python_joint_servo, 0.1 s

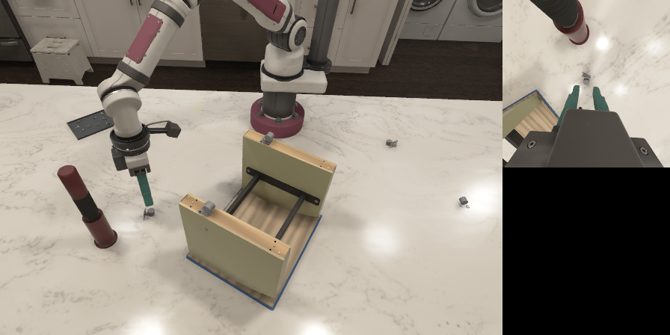R joints 42 47 84 -10 53 7, 370 -314 67, 7 0 -100, -91 -41 -6, 26. Camera 796 -96 610, -69 2 -72, -1 100 4
arm.servo_j([0.726, 0.824, 1.466, -0.182, 0.926, 0.128])
arm.gripper.move(0.026)

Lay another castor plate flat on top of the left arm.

arm.servo_j([0.725, 0.828, 1.471, -0.178, 0.916, 0.132])
